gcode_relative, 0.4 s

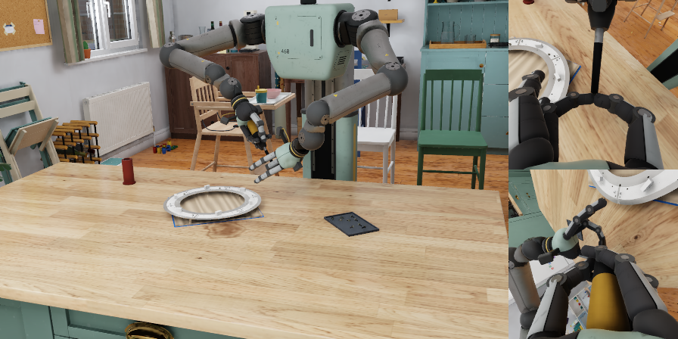R 479 62 185, 25 72 -64, -37 -54 -75, 21, tips 0 -3 143, 23 -7 141, 0 36 147, -23 -9 141. L 498 119 94, -28 -75 -60, -94 35 0, 0, tips 0 9 129, 23 -78 145, 0 -5 130, -23 -78 145. Base. Camera 1987 1095 622, -78 -56 -28, -57 82 -4

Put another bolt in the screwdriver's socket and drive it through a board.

T1 G91 G1 X4.9 Y-3.2 Z-1.1 A3.1 B12.9 C-13.3 S6.2
T1 M100 (middle) 0.0 0.1 -1.0
T2 G91 G1 X1.2 Y1.4 Z1.5 A7.9 B-3.0 C-0.2 S0.0
